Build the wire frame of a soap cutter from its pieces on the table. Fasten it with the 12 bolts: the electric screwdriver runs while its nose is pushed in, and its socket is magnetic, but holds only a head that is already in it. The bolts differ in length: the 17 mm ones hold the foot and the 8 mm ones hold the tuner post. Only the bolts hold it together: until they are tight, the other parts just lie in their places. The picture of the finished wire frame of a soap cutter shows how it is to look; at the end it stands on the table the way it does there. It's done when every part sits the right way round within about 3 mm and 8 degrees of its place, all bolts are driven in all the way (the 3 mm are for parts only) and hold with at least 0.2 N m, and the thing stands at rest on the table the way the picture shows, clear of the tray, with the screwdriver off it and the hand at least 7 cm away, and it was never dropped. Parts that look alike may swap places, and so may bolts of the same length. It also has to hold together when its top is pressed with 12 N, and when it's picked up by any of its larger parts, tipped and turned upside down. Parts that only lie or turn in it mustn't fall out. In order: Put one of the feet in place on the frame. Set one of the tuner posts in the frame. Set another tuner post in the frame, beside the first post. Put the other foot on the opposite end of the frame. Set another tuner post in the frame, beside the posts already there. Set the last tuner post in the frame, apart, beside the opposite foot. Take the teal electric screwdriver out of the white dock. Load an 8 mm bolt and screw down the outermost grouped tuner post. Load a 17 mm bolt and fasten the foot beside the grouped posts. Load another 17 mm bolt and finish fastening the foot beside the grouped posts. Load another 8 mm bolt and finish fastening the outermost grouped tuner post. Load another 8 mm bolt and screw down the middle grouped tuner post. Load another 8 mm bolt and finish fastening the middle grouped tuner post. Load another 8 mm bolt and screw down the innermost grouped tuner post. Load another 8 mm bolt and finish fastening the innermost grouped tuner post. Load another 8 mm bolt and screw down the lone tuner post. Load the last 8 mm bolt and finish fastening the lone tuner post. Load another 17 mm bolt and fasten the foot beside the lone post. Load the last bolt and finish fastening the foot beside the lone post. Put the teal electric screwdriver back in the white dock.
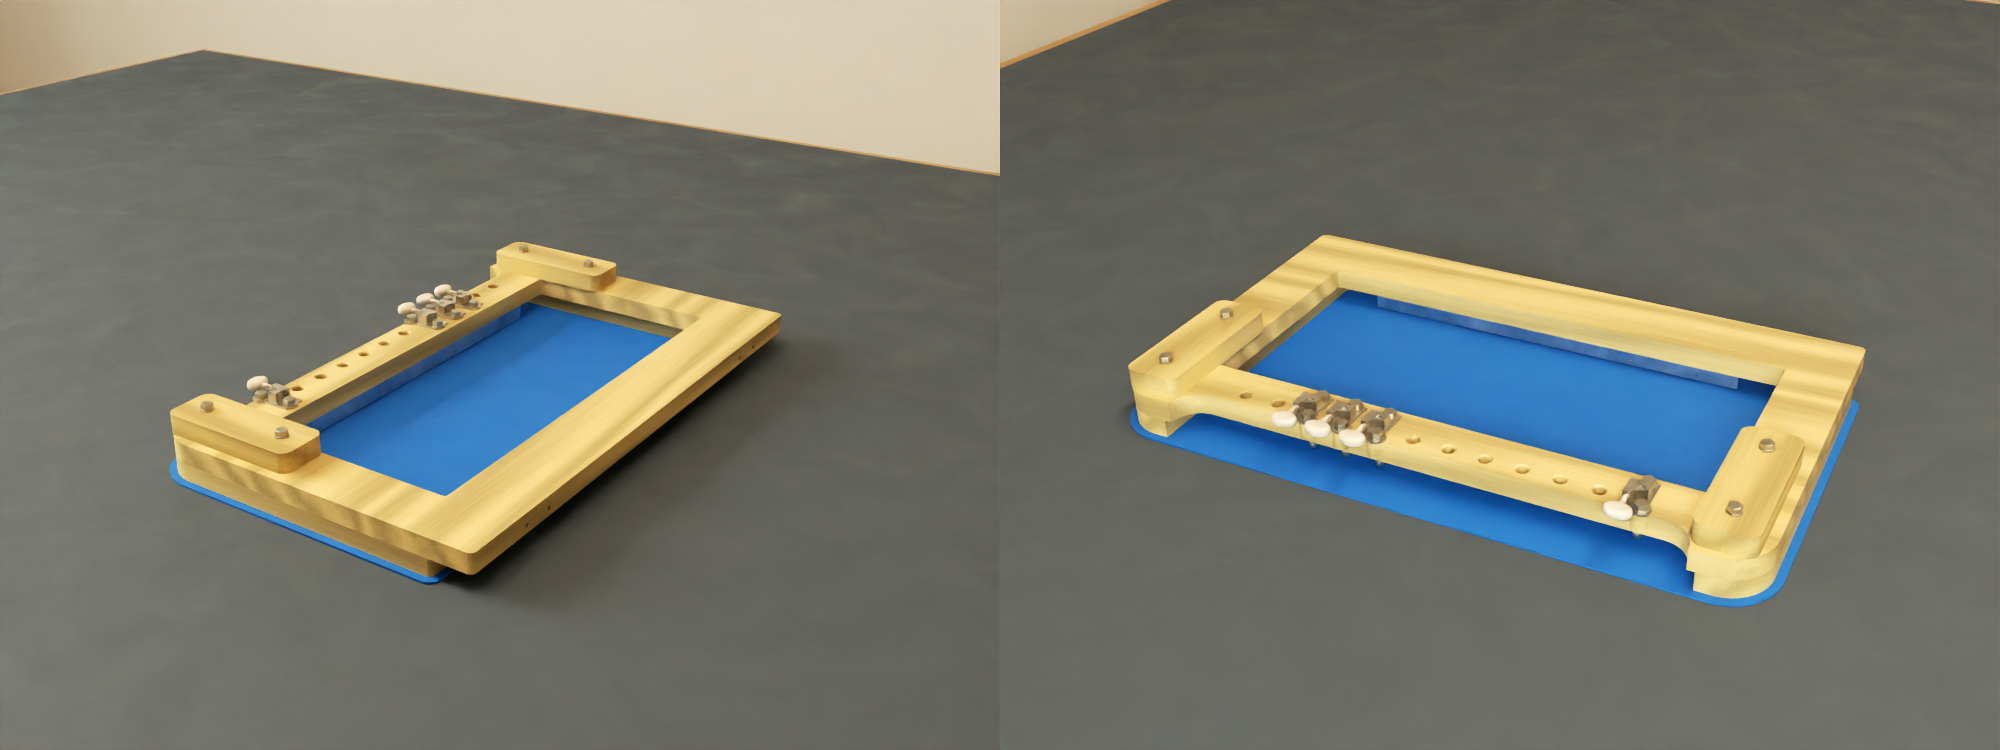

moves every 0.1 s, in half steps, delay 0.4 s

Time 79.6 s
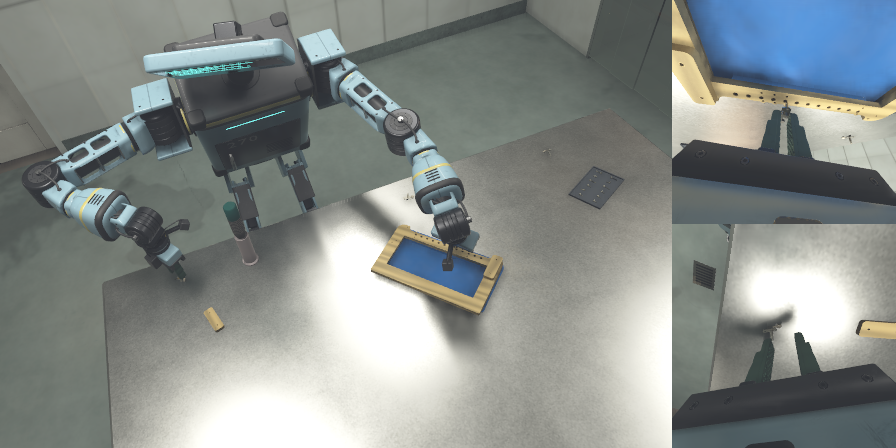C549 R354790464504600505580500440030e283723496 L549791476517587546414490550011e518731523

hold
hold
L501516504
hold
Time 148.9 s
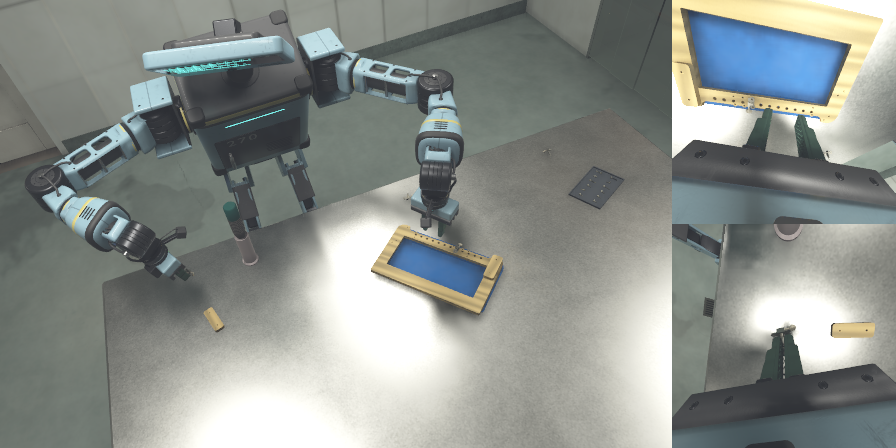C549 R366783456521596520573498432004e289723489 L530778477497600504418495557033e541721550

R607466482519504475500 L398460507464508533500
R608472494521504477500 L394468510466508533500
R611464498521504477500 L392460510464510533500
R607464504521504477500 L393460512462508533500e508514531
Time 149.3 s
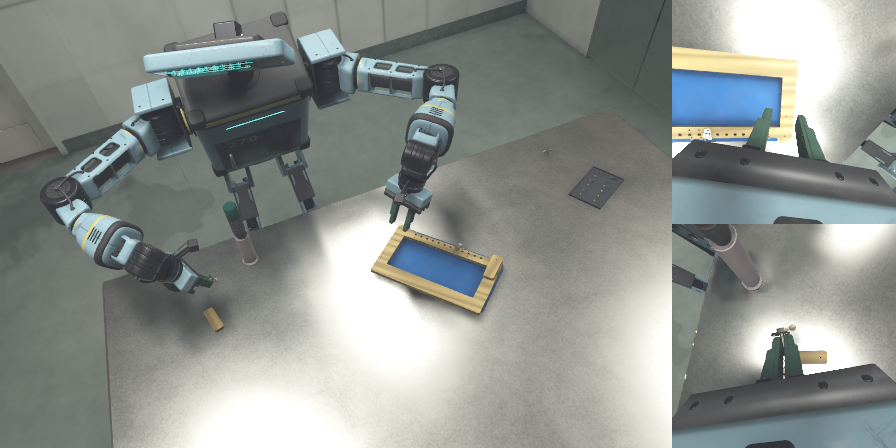C549 R389776445539586534570496428004e307722474 L505770479469593479425490566033e547724564

R597468520521504477500e552516481 L396462509462506531500
R585472537521504477500 L400462509461506529500
R572472555519504477500 L400464505463506529500
R562480573520502479500 L405474500467504524500
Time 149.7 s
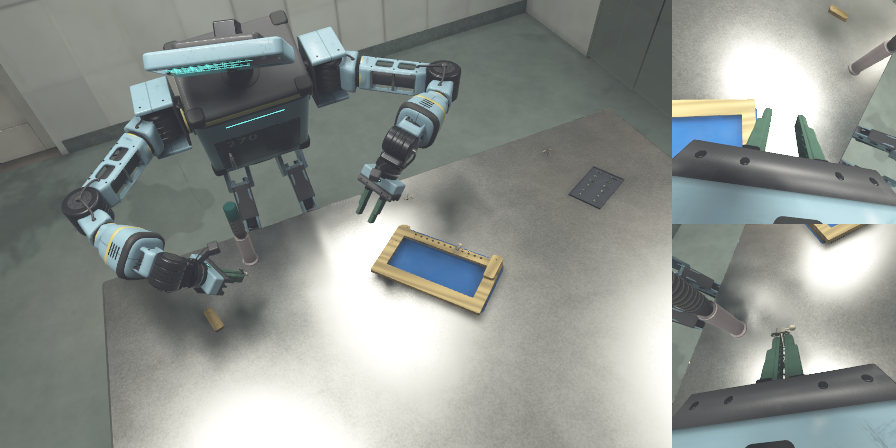C549 R410770444552573544568496426004e319726469 L485763481450578462431491572033e549727569

R557482579520502479500e497524504 L418486490476504519500
R555488580516502482500 L435500484485502512500
R549498570513502488500 L453512476
R541506555509502493500 L464516474498500502500
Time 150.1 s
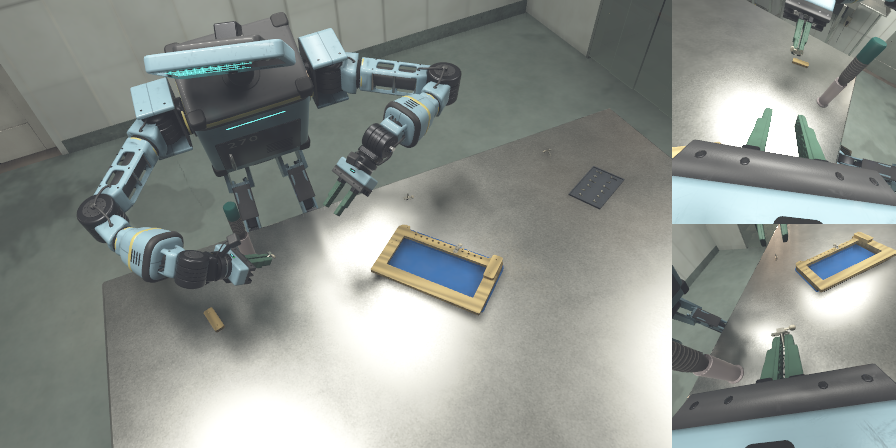C549 R429764456565555553565497424004e328732466 L462756482434550445435498576033e549732571

R529510535503500496500 L477514481
R516508518 L489508489
R507504507 L495504495
R502502502
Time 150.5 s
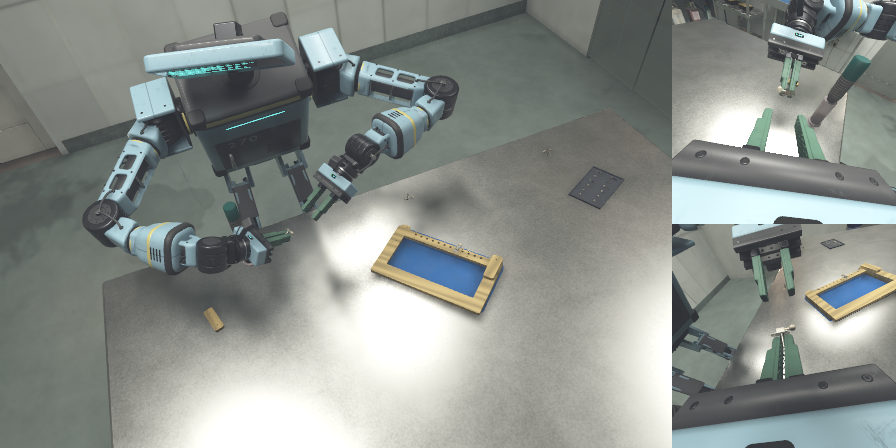C549 R439763470570543557564498423004e328736467 L451757478430543442436500577033e546736564

hold
hold
hold
hold
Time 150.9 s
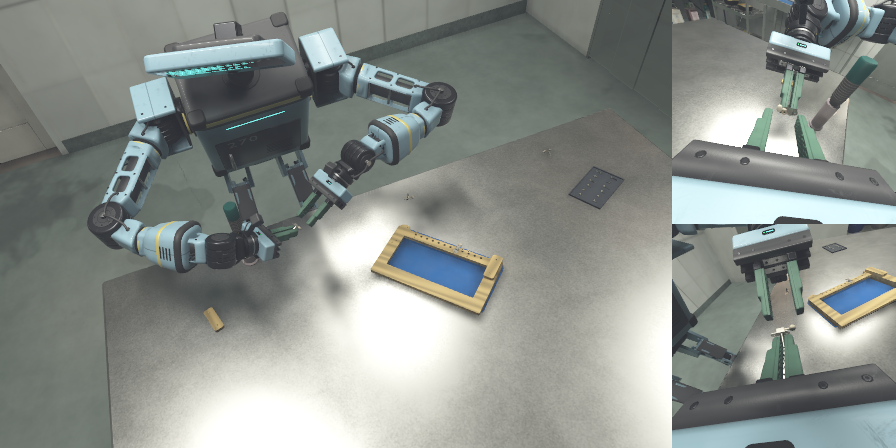C549 R442764473570542557564498423004e331738467 L449758476430543442436499577033e544738560

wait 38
L498500498498500500500
L496502497
L493504493496500502500
L491504491494500503500
L489506491494500503500
L487506492495500505500e493506491
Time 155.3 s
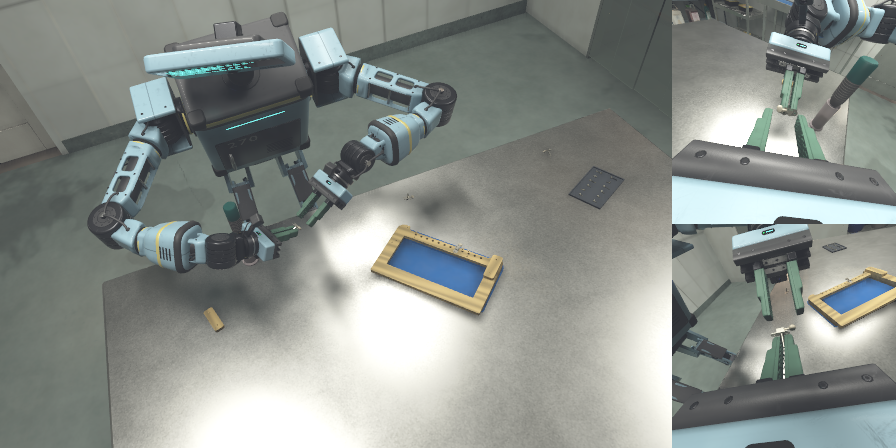C549 R442764473570542557564498423004e331738467 L448758476430542442436500577033e544739560

L489506491495500505500
L491504491
L493504495498500500500
L498500496498500500500
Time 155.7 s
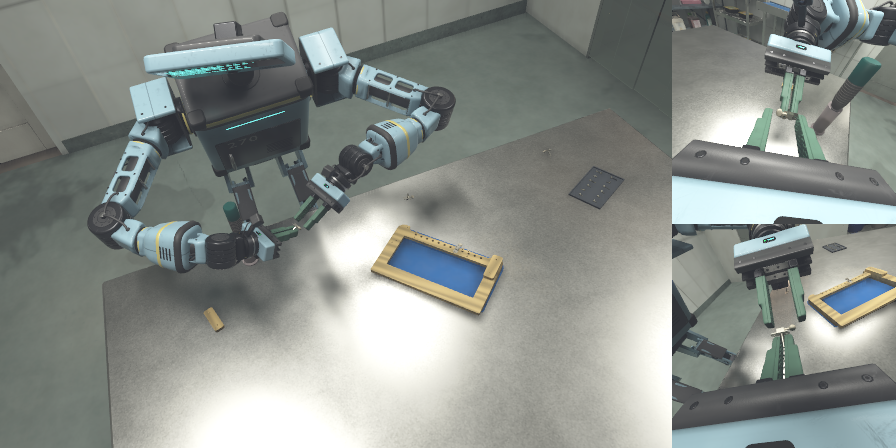C549 R442764473570542557564498423004e331738467 L446759474429539441436501577033e543741558

L498502498
hold
hold
L500500500500500500467
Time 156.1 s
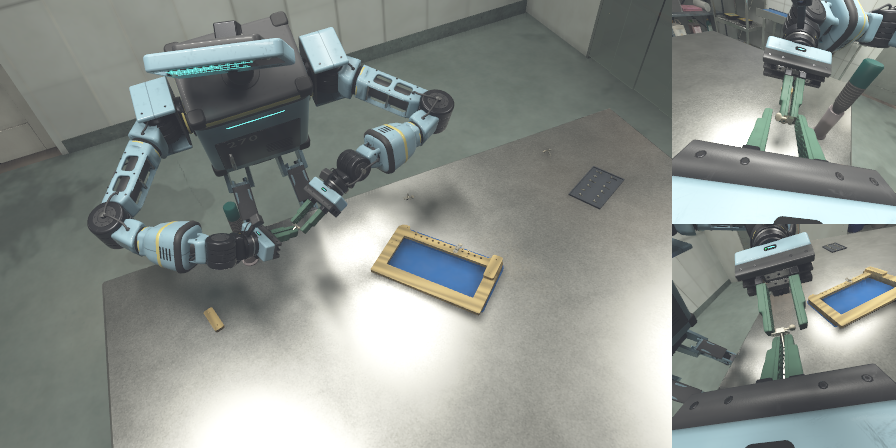C549 R442764473570542557564498423004e331738467 L444760473429536440436502577033e542742557

hold
hold
hold
hold
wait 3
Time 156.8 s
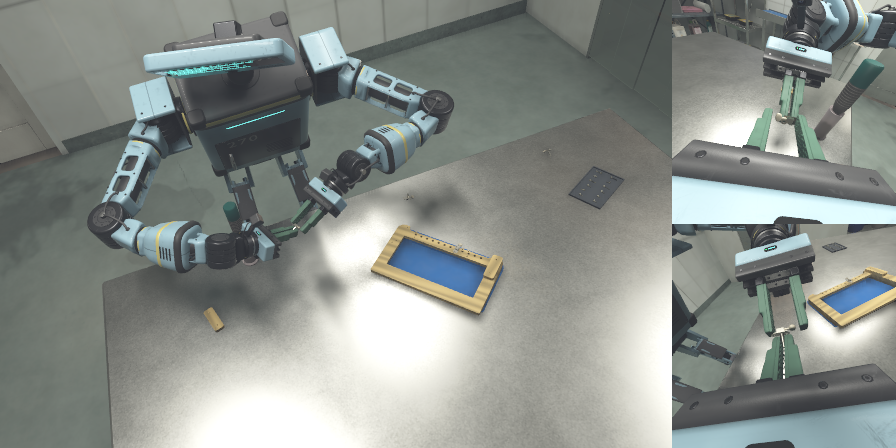C549 R442764473570542557564498423004e331738467 L444760473429536440436502577033e542743556

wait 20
R500500500500500500514
R500500500500500500513
hold
R500500500
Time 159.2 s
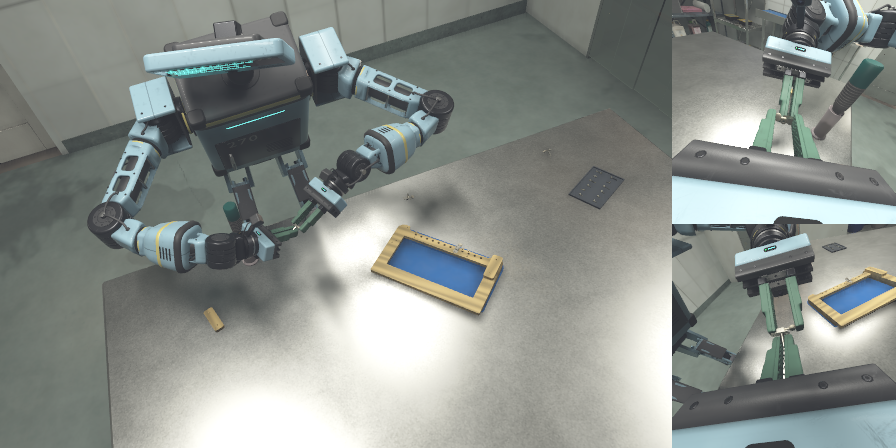C549 R442764473570542557564498423004e331738467 L444760473429536440436502577024e542742556

R500500498 L502498502
R496498497 L505498505
R489494489 L517496510504500501500
R477488481e484488502 L534496512510496501500
R474482469501502504500 L554500509520492501500
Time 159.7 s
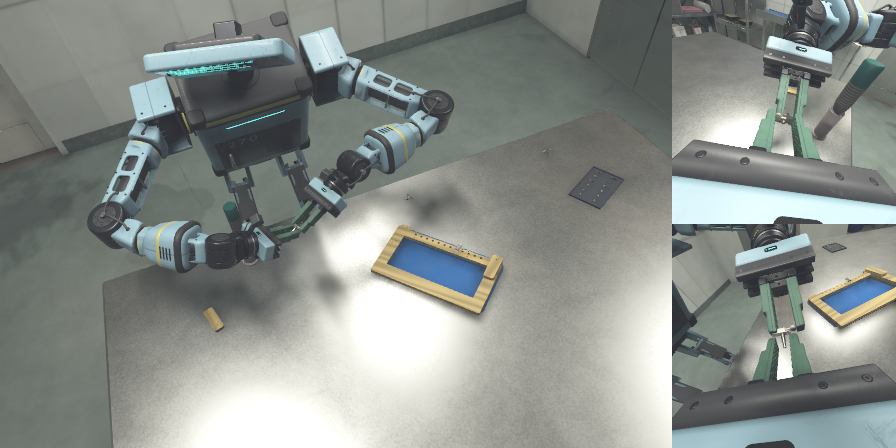C549 R442764473570542557564498423017e331738467 L444760473429536440436502577024e542743556

R475480459504506512500 L569510507533488504500
R479490448508512527529 L585518503547480504500
R480504438510520543500 L598524497555474503500
R471518435509528553500e515442492 L608528496559468504500
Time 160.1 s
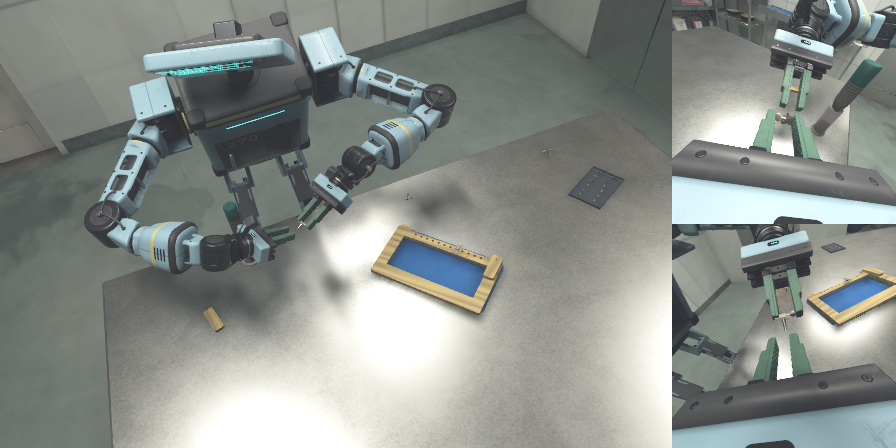C549 R439762470570542557564498423017e329737467 L450760474430539440435498576024e544740560

R458534439510534559500 L611528498559464503500
R442542445510540561500 L609528500559462501500
R431548450508544560500e490454501 L611530500556460499500
R423548451503548558500 L609530498552458497500e501480494
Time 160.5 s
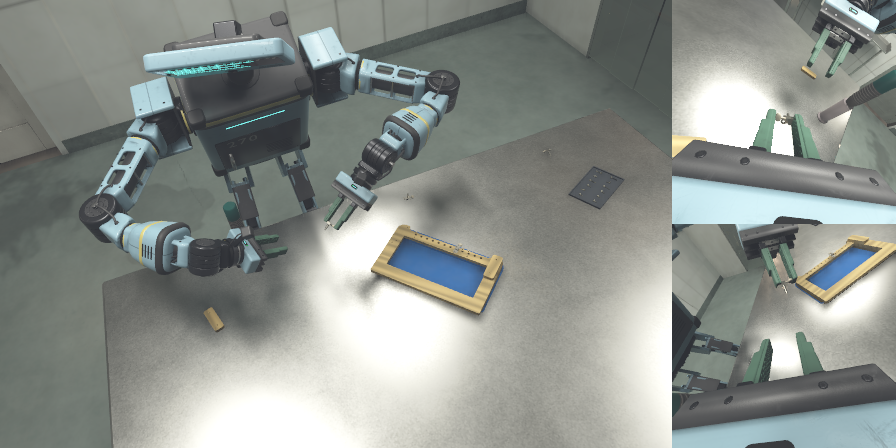C549 R433762457563559550549520415046e330727465 L472764475439559448422468554024e548732568

R417552452499552559500 L604528497548456494500
R416548456497556557500 L604524493545454492500
R415548465495558553500 L608526494545450490500
R413544469490558548500e483464510 L612524496543448486500
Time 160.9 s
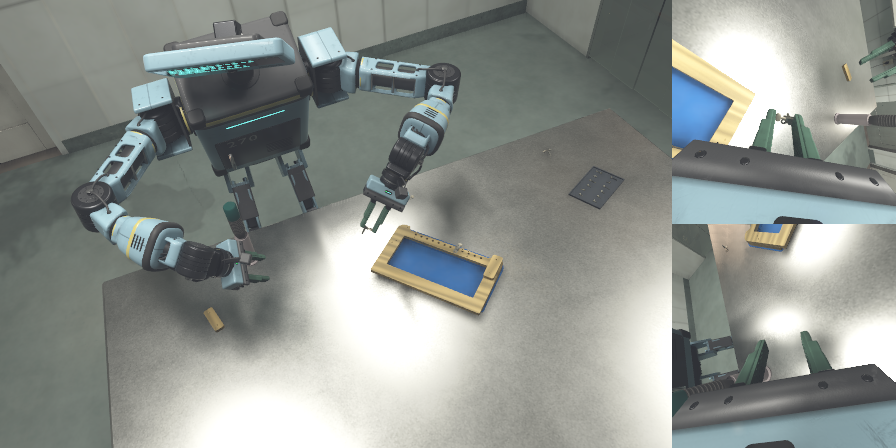C549 R421770447549578538513537408046e329719465 L493770475451577459413454518024e549729569

R408546472486560546500 L617524497540446485500
R414546475485558540500 L617524497536444483500
R427548481486550532500 L613526500536442479500
R448544487487536524500e490512501 L603524501531446478500
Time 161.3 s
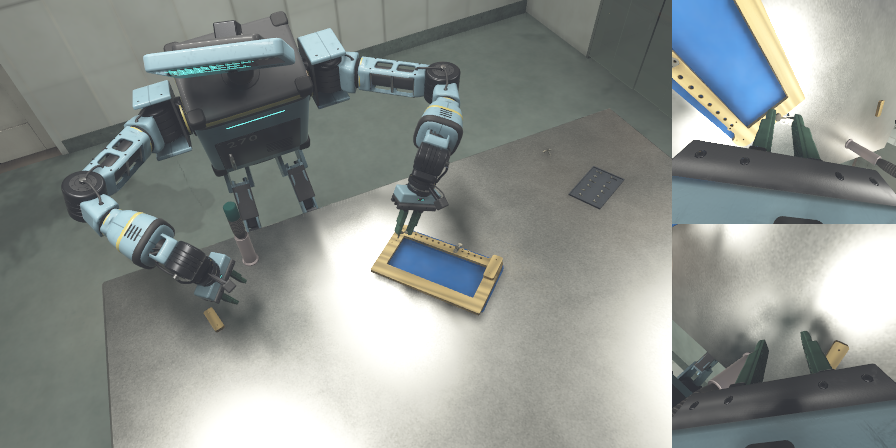C549 R403781438526595520460529413046e326711467 L516775474467590473413460472024e548726565

R467542492492522515500 L589526501524454481500
R481534496495512507500 L570532499516466484500
R494522499 L550538498510476487500
R500512500 L528534498507486491500
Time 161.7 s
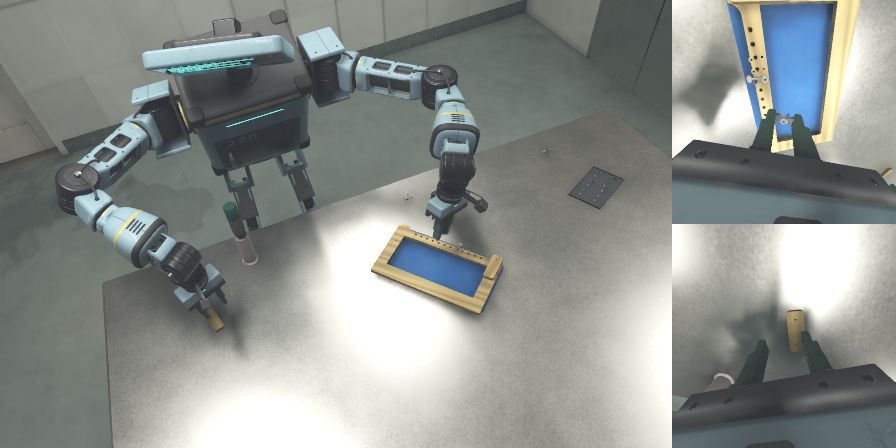C549 R386790433504600503425505434046e322707469 L540780474487599490430483430024e545723558

R500506500 L510526499
L502516498
hold
hold
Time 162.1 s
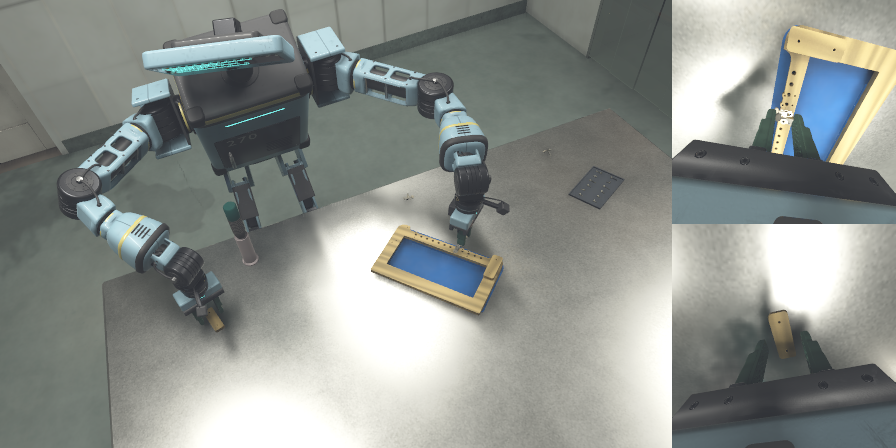C549 R382797432500600499420499440046e322710468 L554788474498600500449499414024e541725549

hold
hold
hold
hold
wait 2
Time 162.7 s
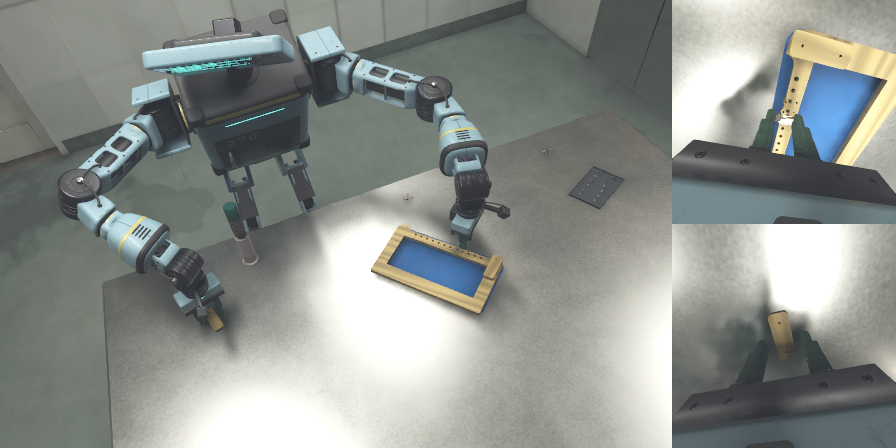C549 R382797432500600499420499440046e322711468 L554790473499600500449500414024e540726549

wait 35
L500502500
R500504500 L500506500
R500510500 L500508500
R500514500 L500510500
R502516500 L500512500
R502518502 L500512500
R500516502 L500510500
R500510500 L500510500
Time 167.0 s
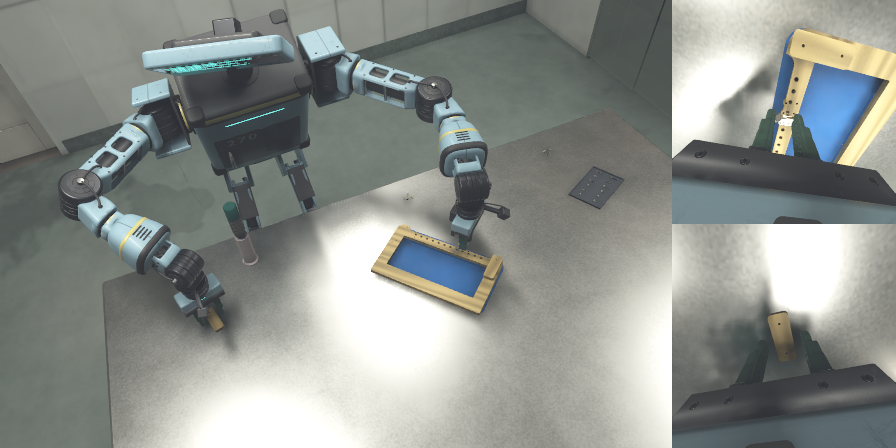C549 R382799432500600499420499440046e322712468 L554791473499600500449500414024e540726549

R500504500 L498510500
R500502500 L498508498
L498506498
L500504500
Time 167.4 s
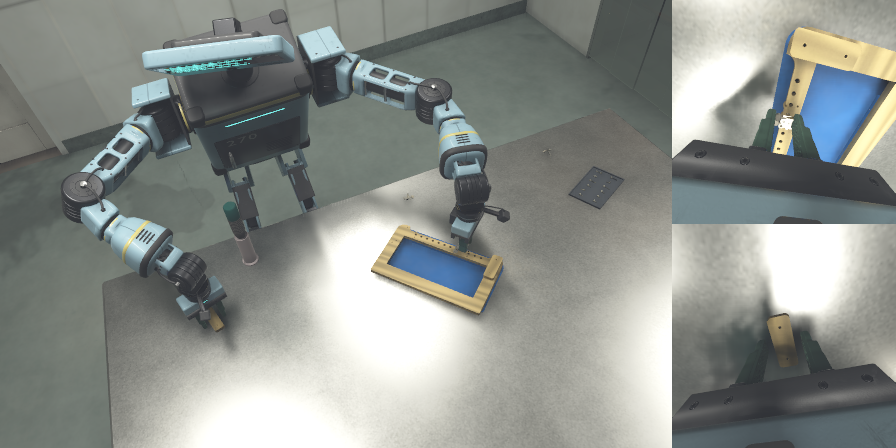C549 R383802432500600499420499440046e323713468 L554794473499600500449500414024e540727548

L500506500
hold
hold
hold
hold
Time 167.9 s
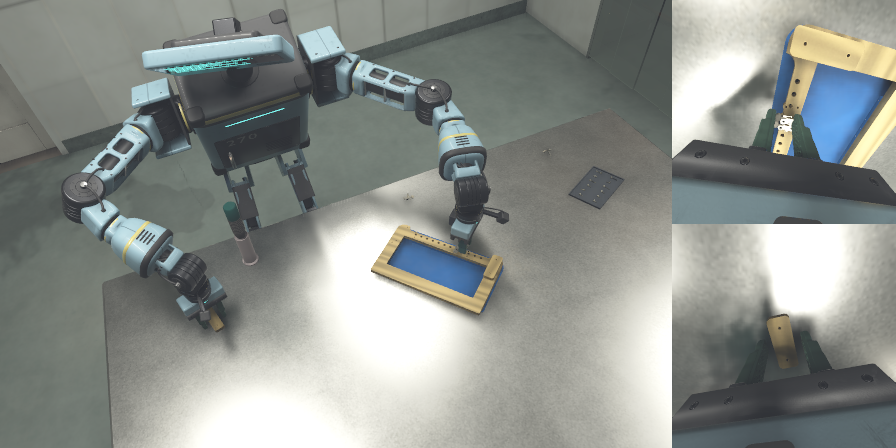C549 R383802432500600499420499440046e323713468 L554795473499600500449500414024e540728548

hold
hold
hold
L500506500
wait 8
L502498498
L502500498
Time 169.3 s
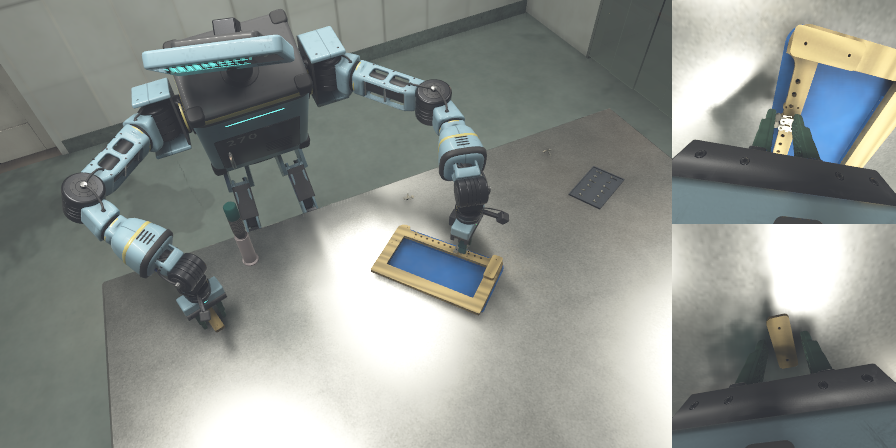C549 R383802432500600499420499440046e323713468 L554795473499600500449500414024e540728548

L502500500
hold
L502500502
hold
hold
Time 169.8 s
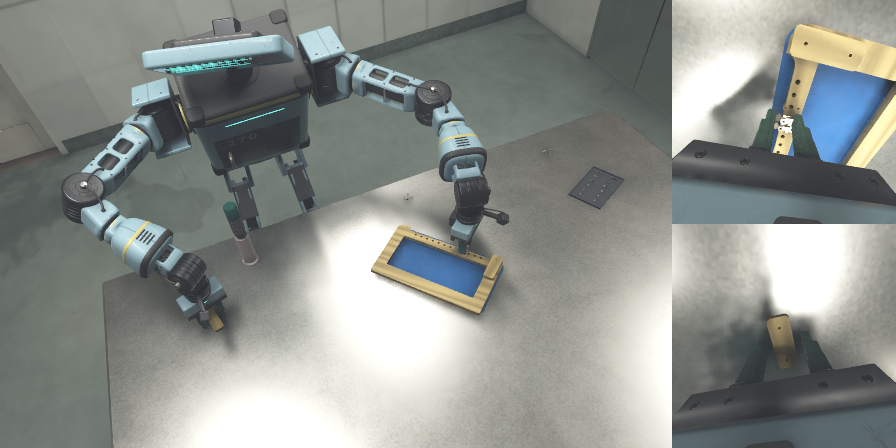C549 R383802432500600499420499440046e323713468 L554795473499600501449500414024e540728548

hold
L500498500
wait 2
L498500500
hold
L500500498
hold
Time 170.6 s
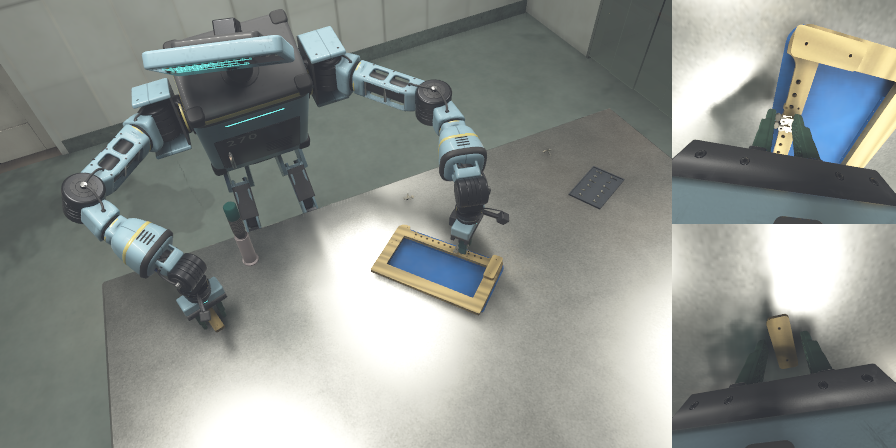C549 R383802432500600499420499440046e323713468 L554795474499600500449500414024e540728548

hold
L502500500
hold
hold
L502500502
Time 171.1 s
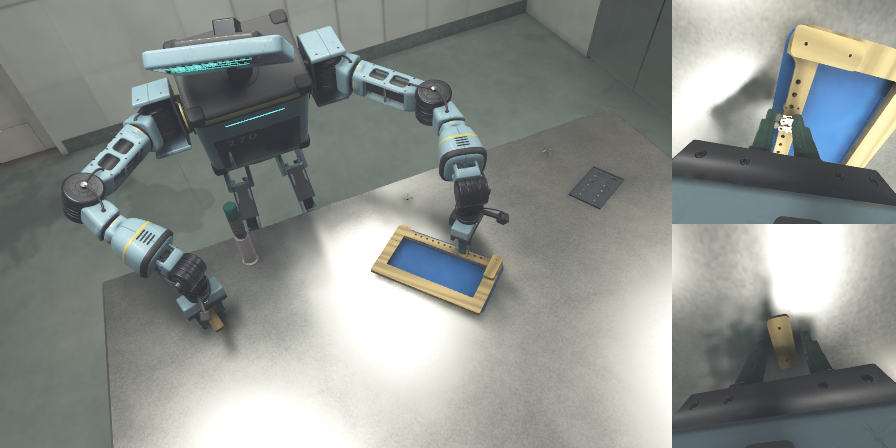C549 R383802432500600499420499440046e323713468 L554795473499600500449500414024e540728548

hold
hold
L500500500
hold
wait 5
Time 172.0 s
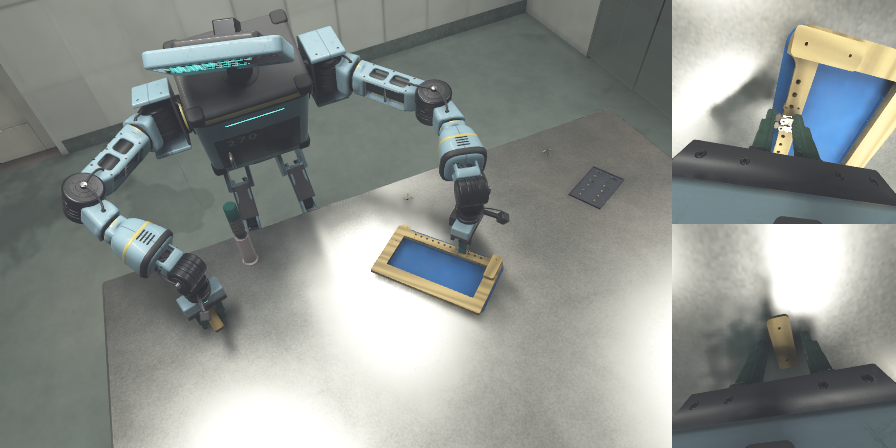C549 R383802432500600499420499440046e323713468 L554795474499600500449500414024e540728548

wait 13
R500500500500500500460
R500500500500500500460 L500502500
R500500500500500500462 L500506500
L500510500
L500510500
L500508500
hold
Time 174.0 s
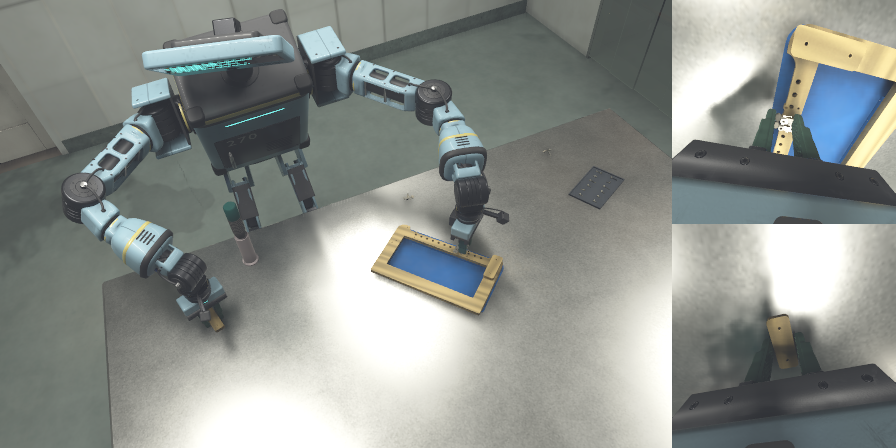C549 R383802432500600499420499440027e323713468 L554795474499600500449500414024e540728548

L500504500
hold
hold
hold
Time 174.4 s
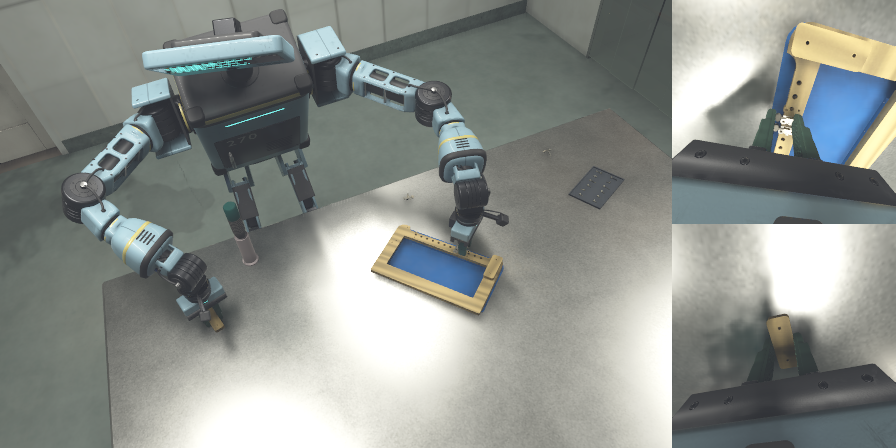C549 R383802432500600499420499440027e323713468 L554797474499600500449500414024e540729548

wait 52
L500504500500500500515
L500504500500500500507
L500504500
R500502500
